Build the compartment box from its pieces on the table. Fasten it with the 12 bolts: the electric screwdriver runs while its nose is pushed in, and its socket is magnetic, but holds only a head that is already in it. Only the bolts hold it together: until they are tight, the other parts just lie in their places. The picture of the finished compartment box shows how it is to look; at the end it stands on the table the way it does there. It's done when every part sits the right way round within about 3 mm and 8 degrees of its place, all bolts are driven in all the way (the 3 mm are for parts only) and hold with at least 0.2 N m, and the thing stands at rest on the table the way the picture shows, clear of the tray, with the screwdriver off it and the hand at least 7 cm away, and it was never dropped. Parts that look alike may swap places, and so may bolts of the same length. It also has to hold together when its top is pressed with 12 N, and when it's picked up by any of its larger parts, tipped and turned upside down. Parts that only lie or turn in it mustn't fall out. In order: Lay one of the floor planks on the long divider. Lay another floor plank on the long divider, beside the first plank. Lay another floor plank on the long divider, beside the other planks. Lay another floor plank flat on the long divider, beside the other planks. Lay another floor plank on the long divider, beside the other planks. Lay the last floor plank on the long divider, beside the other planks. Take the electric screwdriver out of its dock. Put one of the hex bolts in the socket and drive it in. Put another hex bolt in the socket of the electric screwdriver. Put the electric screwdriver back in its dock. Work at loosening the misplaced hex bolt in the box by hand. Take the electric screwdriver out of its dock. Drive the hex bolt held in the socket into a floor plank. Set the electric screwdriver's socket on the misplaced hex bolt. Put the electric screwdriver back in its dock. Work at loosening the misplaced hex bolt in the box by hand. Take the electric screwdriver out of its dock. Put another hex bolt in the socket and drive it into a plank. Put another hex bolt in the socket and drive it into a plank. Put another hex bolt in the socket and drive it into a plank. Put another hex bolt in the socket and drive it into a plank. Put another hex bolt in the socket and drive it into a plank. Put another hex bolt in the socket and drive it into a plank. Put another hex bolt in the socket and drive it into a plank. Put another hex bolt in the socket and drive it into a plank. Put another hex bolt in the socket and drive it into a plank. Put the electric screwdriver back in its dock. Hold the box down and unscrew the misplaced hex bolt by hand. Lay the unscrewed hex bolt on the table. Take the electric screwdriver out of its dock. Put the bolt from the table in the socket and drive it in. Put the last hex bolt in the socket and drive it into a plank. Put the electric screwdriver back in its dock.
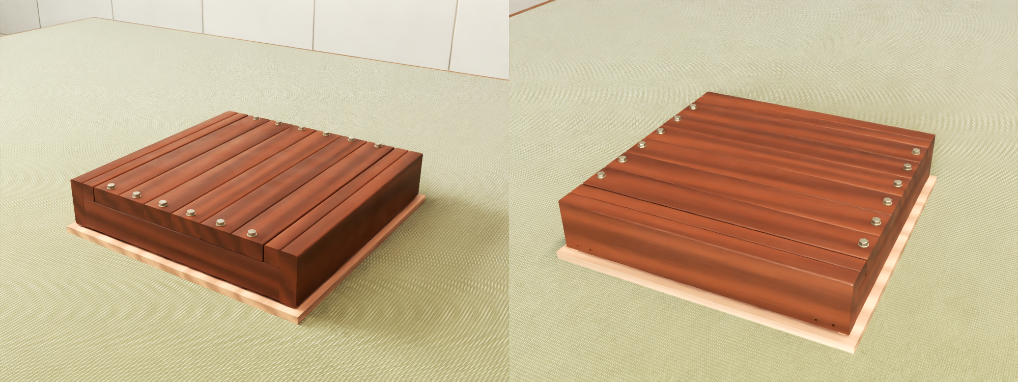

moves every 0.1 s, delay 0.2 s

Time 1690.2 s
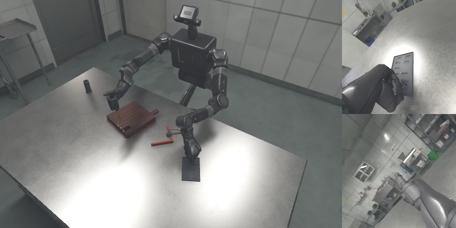C544 R430698471544499410410499456000t565595580i522548574m505546574r488544573l470550575e427720600 L526765436497600505453494588000t518460606i520450607m507456564r490458557l478459552e571726512

L507480505t500507501i498490501m499501508r500502507l500501504
L512476507t500506501i499492501m499501508l501502504
L514477508m500500505r500501505l500502503
L511482507r500500502
L506490504500500500500m500499501l500500502
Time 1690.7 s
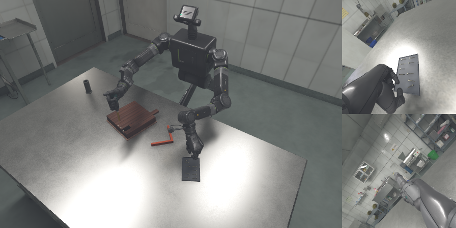C544 R430698471544499410410499456000t565595580i522548574m505546574r488544573l470550575e427720600 L528759437497600505453494588003t517467606i518440608m506457572r490460564l479460557e574725511

hold
hold
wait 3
L500499502
hold
hold
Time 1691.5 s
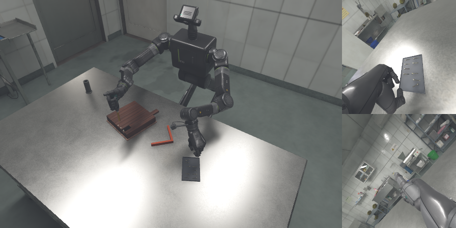C544 R431698471544499410410499456000t565595580i522548574m505546574r488544573l470550575e427720600 L531754439497600505453494588005t517467606i518438608m506456574r490460566l479461560e577725510

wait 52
L499498501500499500500t500497500i500503500
L497498501499496499500t500498499i500502499m500500499l500500499
L495498501499492499500t500496498i500504498m500500497r500500497l500500498
L492499500498488499500m500500497l501500497
L490499500498486498500m500500497r500500497
L490502500497486498500t500498500i500501500m500500497r500500497l501499497
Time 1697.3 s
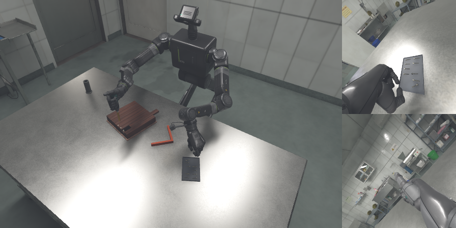C544 R431698471544499410410499456000t565595580i522548574m505546574r488544573l470550575e427720600 L530754439498600504448495586001t517465605i518441607m506456573r490460565l479461559e574724510

L492506500498487499500i500501500m500500497r500500497
L495512501499491499500i500501500m500500497r500500497l500500498
L498515501499495499500t500502502i500498502m500501500r500500499
L500515501i500498502m500500506r500500505l500500504
L501512501t500502501l500500505
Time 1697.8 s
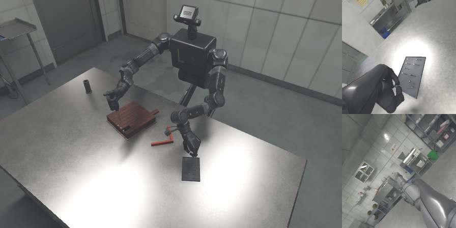C544 R430698471544499410410499456000t565595580i522548574m505546574r488544573l470550575e427720600 L526756438499600501431499573000t518462605i519443606m506456568r490460561l479460555e563722511

L500506502
Lr500500502
Lm500500501l500500501
hold
hold
